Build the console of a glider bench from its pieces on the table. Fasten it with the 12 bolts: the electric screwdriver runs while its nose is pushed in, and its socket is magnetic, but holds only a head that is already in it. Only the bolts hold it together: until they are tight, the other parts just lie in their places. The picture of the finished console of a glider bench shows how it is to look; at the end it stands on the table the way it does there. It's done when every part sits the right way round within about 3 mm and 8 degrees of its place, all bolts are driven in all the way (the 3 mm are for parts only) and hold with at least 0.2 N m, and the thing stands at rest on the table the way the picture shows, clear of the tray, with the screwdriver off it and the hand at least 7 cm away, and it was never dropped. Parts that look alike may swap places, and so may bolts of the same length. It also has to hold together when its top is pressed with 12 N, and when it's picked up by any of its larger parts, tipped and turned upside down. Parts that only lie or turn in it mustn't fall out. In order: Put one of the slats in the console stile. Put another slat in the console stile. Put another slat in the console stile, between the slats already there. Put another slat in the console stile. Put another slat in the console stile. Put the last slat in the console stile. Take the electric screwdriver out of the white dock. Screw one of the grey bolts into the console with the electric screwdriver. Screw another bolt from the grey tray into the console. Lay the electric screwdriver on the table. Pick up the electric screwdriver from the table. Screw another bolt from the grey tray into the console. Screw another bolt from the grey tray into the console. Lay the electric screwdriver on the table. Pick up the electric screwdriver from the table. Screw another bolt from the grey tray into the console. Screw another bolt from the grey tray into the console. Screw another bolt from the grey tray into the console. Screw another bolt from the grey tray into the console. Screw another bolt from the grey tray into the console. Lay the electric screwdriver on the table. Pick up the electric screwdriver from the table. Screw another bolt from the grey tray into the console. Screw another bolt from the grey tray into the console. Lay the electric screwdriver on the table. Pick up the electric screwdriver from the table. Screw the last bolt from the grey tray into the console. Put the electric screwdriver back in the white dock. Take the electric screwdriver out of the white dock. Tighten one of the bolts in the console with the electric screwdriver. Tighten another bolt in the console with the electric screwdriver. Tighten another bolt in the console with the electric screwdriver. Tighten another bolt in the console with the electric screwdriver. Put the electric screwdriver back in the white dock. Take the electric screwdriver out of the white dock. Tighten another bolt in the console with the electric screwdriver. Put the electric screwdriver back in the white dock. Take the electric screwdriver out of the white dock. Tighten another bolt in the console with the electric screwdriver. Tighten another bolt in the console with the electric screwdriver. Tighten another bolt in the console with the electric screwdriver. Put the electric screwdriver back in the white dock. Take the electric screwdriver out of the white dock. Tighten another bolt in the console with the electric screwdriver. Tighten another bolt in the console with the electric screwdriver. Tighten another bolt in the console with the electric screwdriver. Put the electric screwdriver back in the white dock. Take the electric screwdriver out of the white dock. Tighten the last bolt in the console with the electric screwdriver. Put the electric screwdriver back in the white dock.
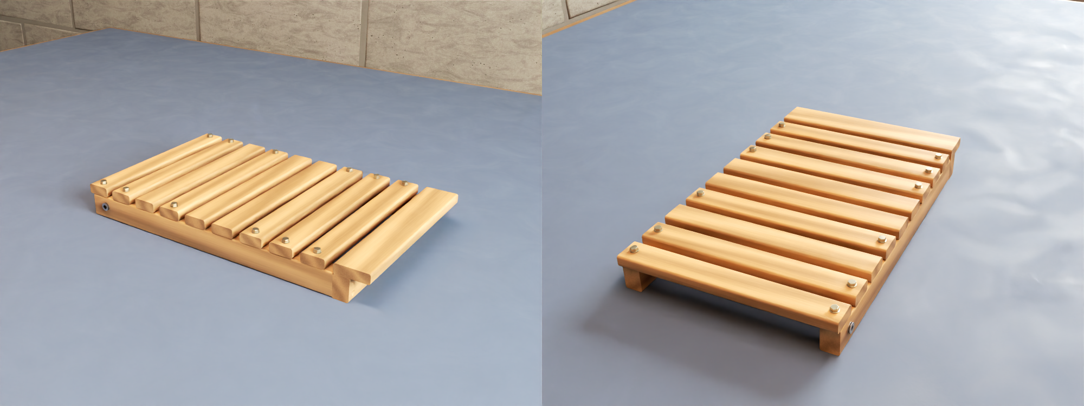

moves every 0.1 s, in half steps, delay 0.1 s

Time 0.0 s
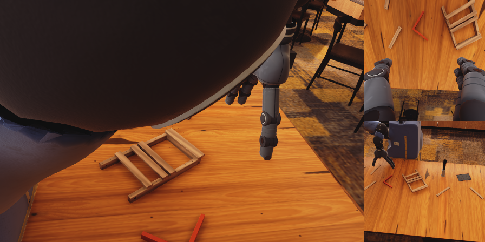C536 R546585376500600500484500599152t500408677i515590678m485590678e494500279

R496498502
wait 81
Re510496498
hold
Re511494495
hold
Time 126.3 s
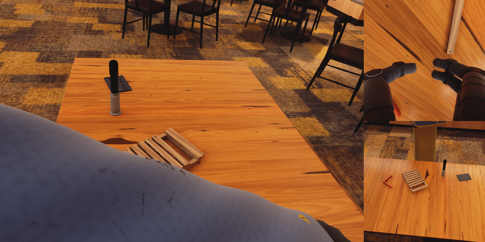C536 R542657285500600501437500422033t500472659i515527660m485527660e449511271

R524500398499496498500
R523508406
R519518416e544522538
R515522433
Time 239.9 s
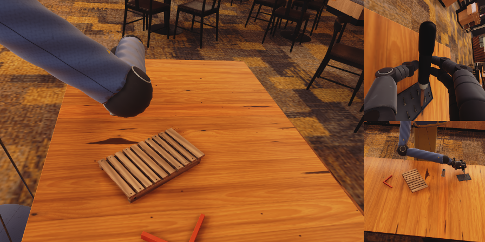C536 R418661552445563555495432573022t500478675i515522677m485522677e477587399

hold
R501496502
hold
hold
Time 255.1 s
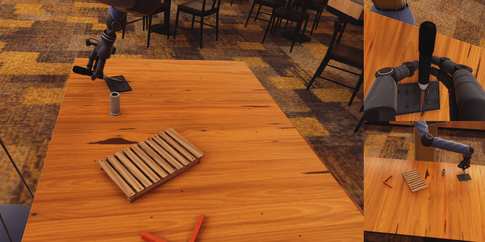C536 R417661554460592496465489593022t500478675i515522677m485522677e477546459

R501502502
R500502500
hold
R500496500
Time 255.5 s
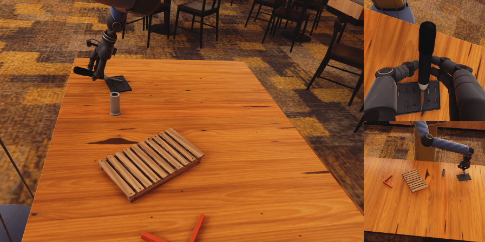C536 R417661554460592496465489593022t500478675i515522677m485522677e476546459

R499496498
hold
hold
hold
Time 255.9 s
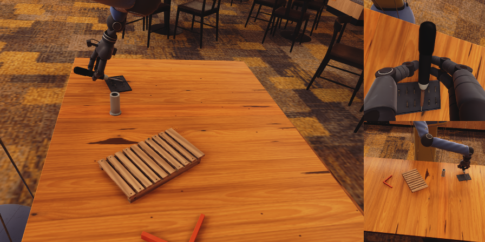C536 R417661554460592496465489593022t500478675i515522677m485522677e477546459

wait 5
R500496500
hold
R501498502
hold
hold
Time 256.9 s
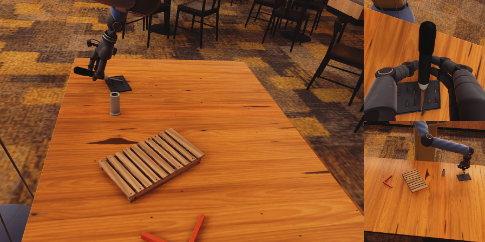C536 R417661554460592496465489593022t500478675i515523677m485522677e477546459

hold
hold
hold
hold
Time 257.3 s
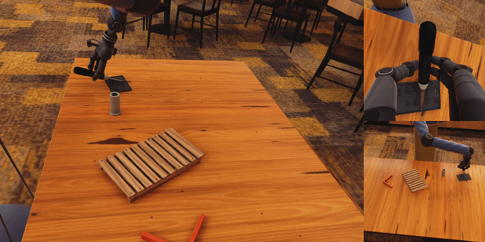C536 R417661554460592496465489593022t500478675i515523677m485522677e477546459

R498496501
R493494499
R484492494497500499500e497494508
R472490490492498497500e489480526
R470488491490494496500e480466545
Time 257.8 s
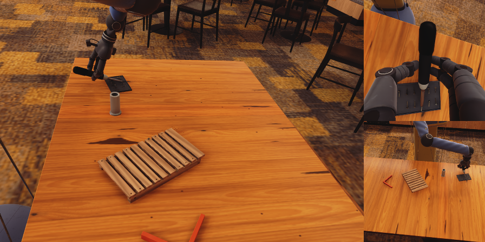C536 R415661553461592494465491593022t500478675i515522677m485522677e476544461

R476488495487494495500e474462552
R486490497489496494500
R493494499
hold
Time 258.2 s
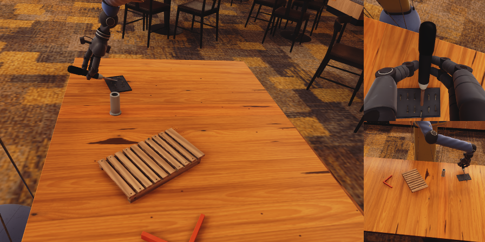C536 R411659552465592486462500592022t500478675i515522677m485522677e472538468

hold
hold
hold
hold
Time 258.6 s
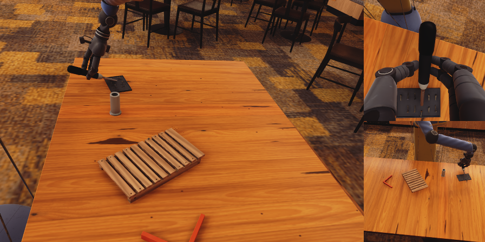C536 R411659551465592486461500592022t500478675i515522677m485522677e472539468

hold
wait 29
R505496502500498500500
R518494506500496500500
R523496508e496488510
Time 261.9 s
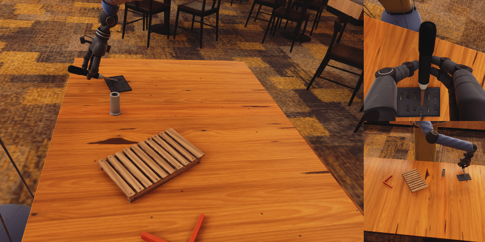C536 R413659552465592485460500592022t500478675i515522677m485522677e472538469

R520504507
R513506505
hold
hold
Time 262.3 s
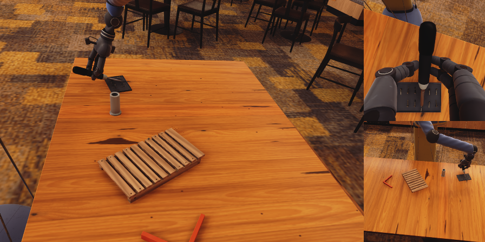C536 R417661553465592485460500592022t500478675i515522677m485522677e471537470

hold
hold
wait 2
R501496502
R501498502
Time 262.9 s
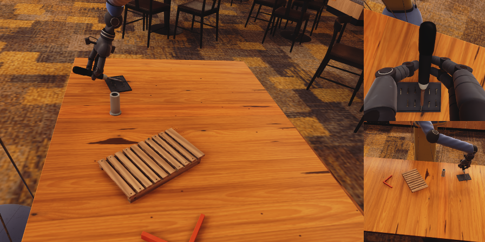C536 R417661553465592485460500592022t500478675i515522677m485522677e471537470

R501500502
R501502502
hold
hold
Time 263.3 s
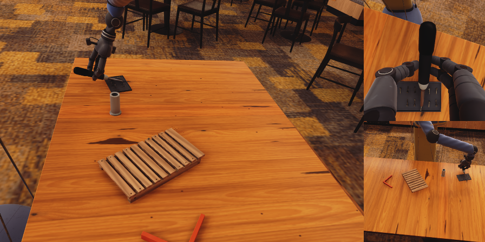C536 R417661554465592485460500592022t500478675i515523677m485522677e471537470

R499496498
hold
R500496500
hold
hold
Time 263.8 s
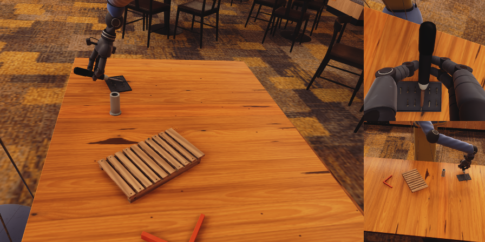C536 R418661553465592485460500592022t500478675i515523677m485522677e471537470

Ri500485495
hold
hold
hold
hold
hold
R500496500
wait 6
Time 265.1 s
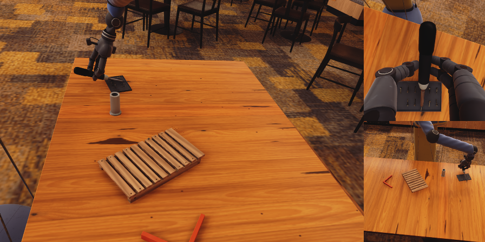C536 R418661553465592485460500592022t500478675i515523677m485522677e471537470

R498496501
R493496499
R487494495497498499500
R475490491493496499500
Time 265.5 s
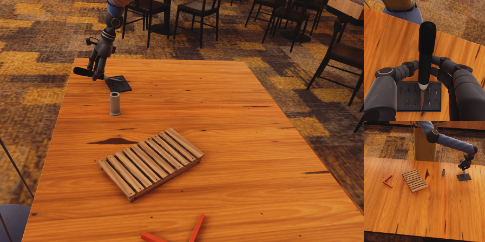C536 R417661553465592485460500592022t500478675i515523677m485522677e471537470

R467488490490496496500e475476539
R471488493489494494500e467464551
R483488496489494494500e467468549
R490492498492498497500
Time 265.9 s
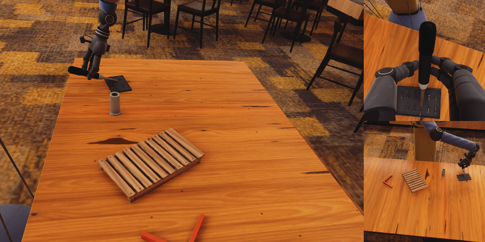C536 R411659551469592475456509589022t500478675i515523677m485522677e465531479

hold
hold
hold
hold
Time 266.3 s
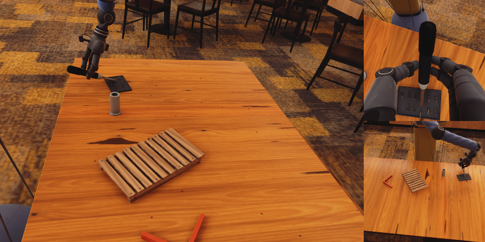C536 R411659551469592474456510589022t500478675i515523677m485522677e465531480

hold
hold
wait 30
R506496504t500518493
R516494513500504500500
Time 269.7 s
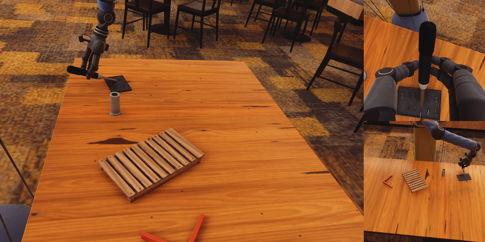C536 R411659551470592474456510589022t500478675i515523677m485522677e465531480

R521498515
R520504511
R511504506
R503500501
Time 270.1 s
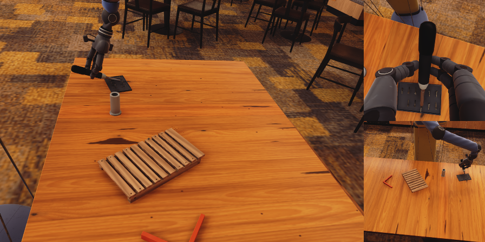C536 R416660554469592475458510590022t500478675i515522677m485522677e463532481

hold
hold
hold
hold
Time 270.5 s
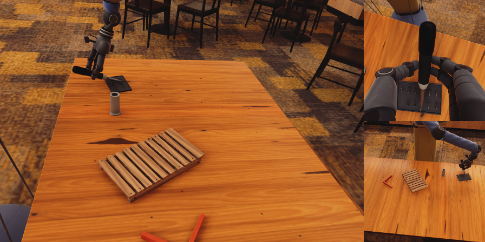C536 R416661554469592475458510590022t500478675i515522677m485522677e464532481

hold
R501496502
R503496501
R503498501
R502502499
hold
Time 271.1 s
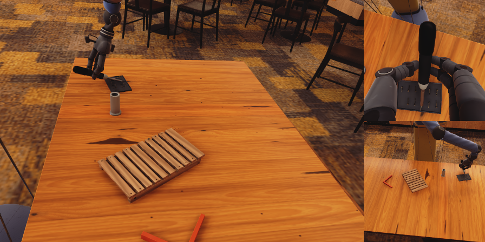C536 R417661554469592475458510590022t500478675i515522677m485522677e463532481

R499498498
hold
R501496497
hold
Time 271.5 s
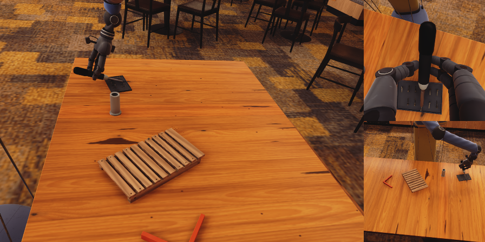C536 R417661554469592475458510590022t500478675i515522677m485522677e463532481

R500496500
hold
hold
hold
hold
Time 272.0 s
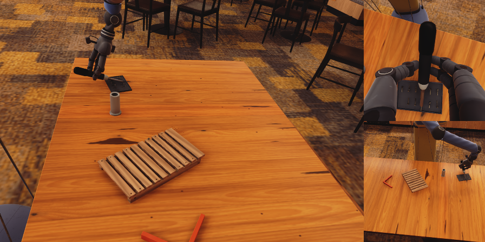C536 R417661554469592475458510590022t500478675i515522677m485522677e463532480

hold
hold
hold
R500496500
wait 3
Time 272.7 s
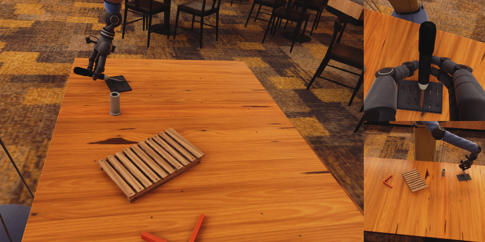C536 R417661554469592475458510590022t500478675i515522677m485522677e463532480

hold
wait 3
R496496500
R492494497
R483492492508504503500
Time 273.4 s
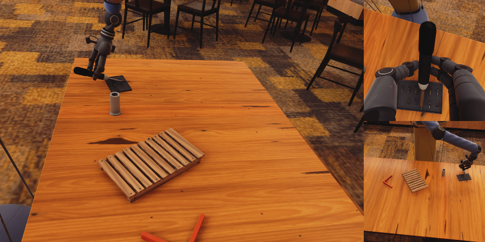C536 R417661554469592475458510590022t500478675i515522677m485522677e464532480

R477492488518508507500e552512439
R481492486524510510500
R484490487527512512500
R486490488527512512500
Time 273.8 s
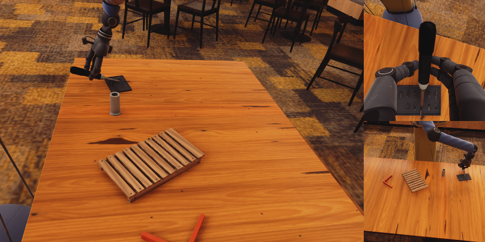C536 R413660552465593486462499592022t500478675i515522677m485522677e472534470

R490490491527512512500
R494492496519510509500t500519492
hold
hold
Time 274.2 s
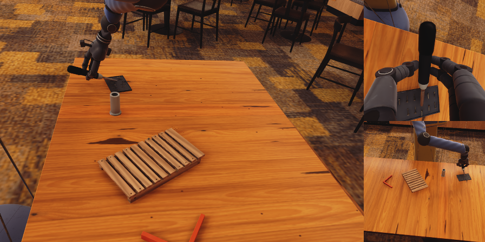C536 R411659551457590506471479593022t500478675i515522677m485522677e483541451

hold
hold
hold
hold
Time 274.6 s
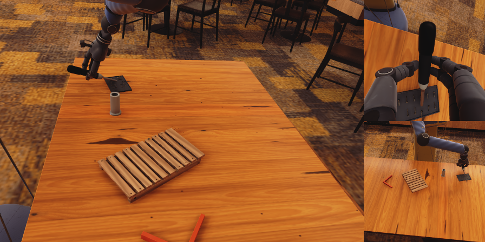C536 R411659551457590507471479593022t500478675i515522677m485522677e483541451

hold
hold
hold
hold
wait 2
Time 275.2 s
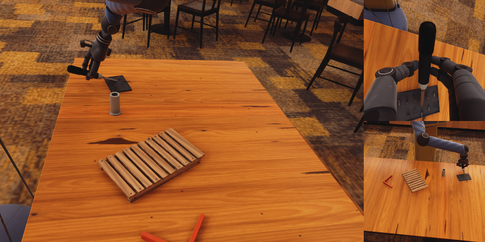C536 R411659551457590507471479593022t500478675i515522677m485522677e483541451

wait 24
R501496502502500499500
R511494506502498499500
R522496510
R522502510
R517506508e497496508
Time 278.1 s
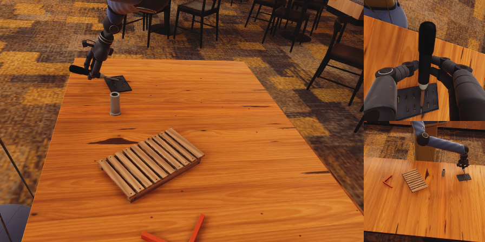C536 R414659552457590507470478593022t500478675i515522677m485522677e483540451

R506502504
hold
hold
hold
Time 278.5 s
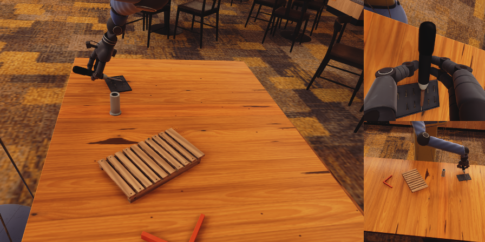C536 R417660553457590507470478593022t500478675i515522677m485522677e483540451

hold
hold
R501498502
hold
R501500502
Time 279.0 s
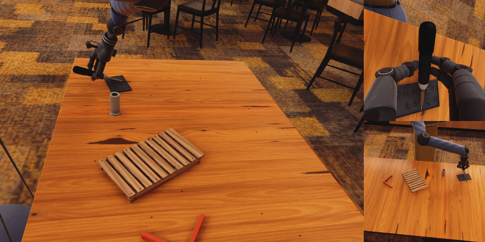C536 R417661553457590507470478593022t500478675i515522677m485522677e483540451

R500502500
R500502500
hold
hold
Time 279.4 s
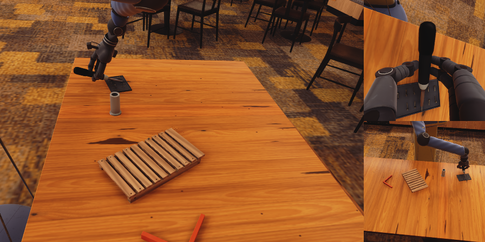C536 R417662553457590507470478593022t500478675i515522677m485522677e483540451

R500496500
hold
hold
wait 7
R493496499
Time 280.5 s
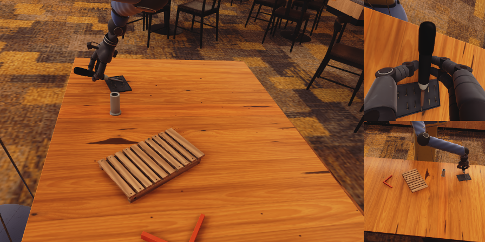C536 R418661553457590507470478593022t500478675i515522677m485522677e483540451

R485494495497498499500
R480492493490494496500
R476490495482492493500
R474490496479492492500
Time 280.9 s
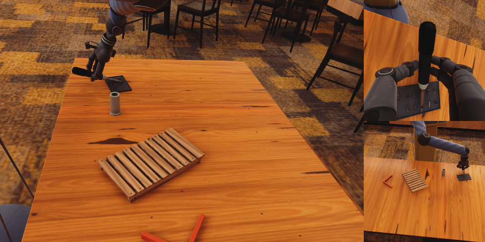C536 R415661552459591501467484593022t500478675i515522677m485522677e480538458

R477492497476490490500
R484492498476488490500
R491492499481490491500
R496494500489496494500
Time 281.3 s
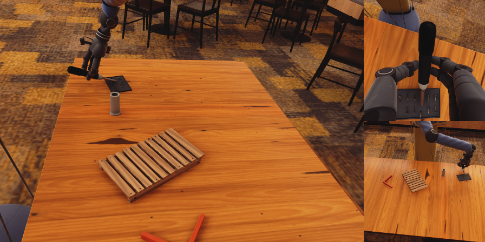C536 R411660551465592484460501592022t500478675i515522677m485522677e470534472

hold
R499496498497498499500
hold
hold
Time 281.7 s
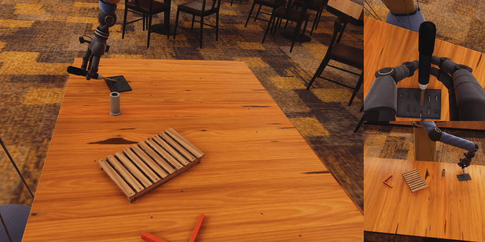C536 R411660551467592480458505591022t500478675i515522677m485522677e468533475

R497496499
hold
hold
hold
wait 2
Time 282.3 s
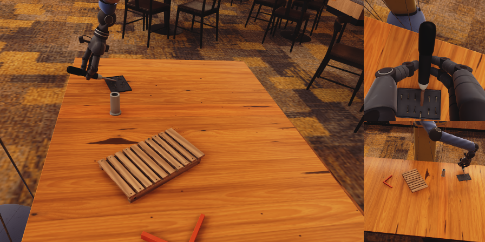C536 R411660551467592479458505591022t500478675i515522677m485522677e468533475

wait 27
R510494502
R523492508e501488506
R526496511
R522504510
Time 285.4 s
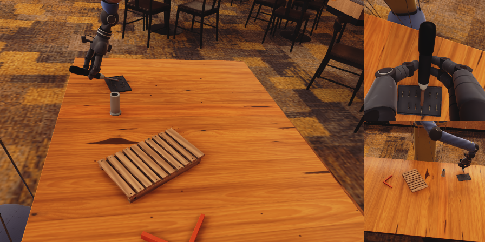C536 R414659552467592479458505591022t500478675i515522677m485522677e469532475

R511504506
hold
hold
hold
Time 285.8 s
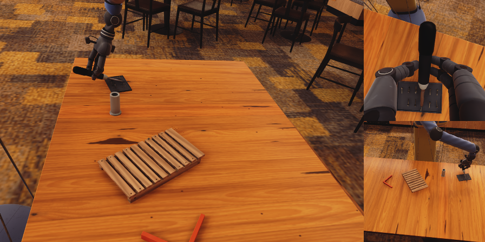C536 R417661553467592479458505591022t500478675i515522677m485522677e468532476

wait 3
R500498500
R503498501
R503500501
R502500499
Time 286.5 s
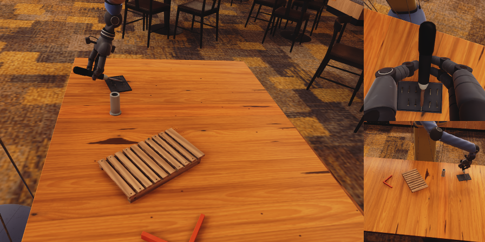C536 R417661553467592479458505591022t500478675i515522677m485522677e468532476

R501500497
hold
R500496500i500485494
hold
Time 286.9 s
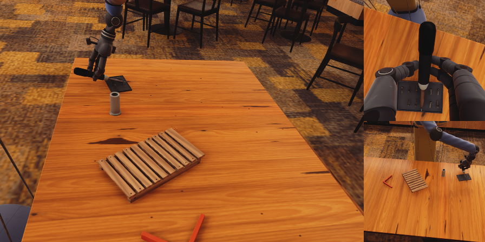C536 R418661553467592479458505591022t500478675i515522677m485522677e468532476

R499496503
hold
hold
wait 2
R502498499
